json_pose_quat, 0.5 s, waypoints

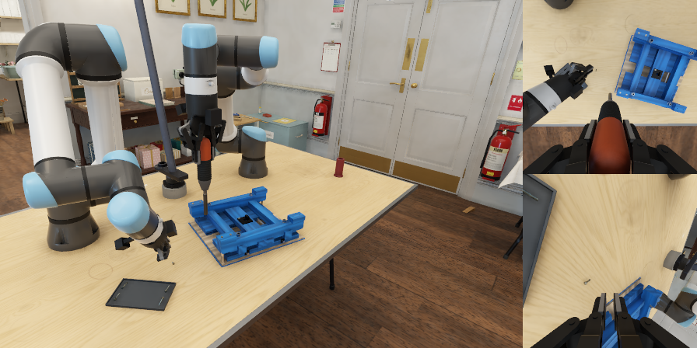R 398 -290 86, -43 52 -74, -73 28 63, 10. L 474 -202 353, 0 1 -100, 0 100 1, 36. Camera 1106 -685 624, -62 69 -38, 73 68 4
{"right": {"position": [0.398, -0.290, 0.086], "rotation": [0.057, 0.479, -0.799, -0.358], "gripper": 0.010}, "left": {"position": [0.474, -0.202, 0.353], "rotation": [0.001, 0.000, 1.000, 0.003], "gripper": 0.036}}

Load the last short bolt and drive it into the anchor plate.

{"right": {"position": [0.391, -0.275, 0.075], "rotation": [-0.011, 0.794, -0.571, -0.206]}, "left": {"position": [0.474, -0.202, 0.355], "gripper": 0.001}}
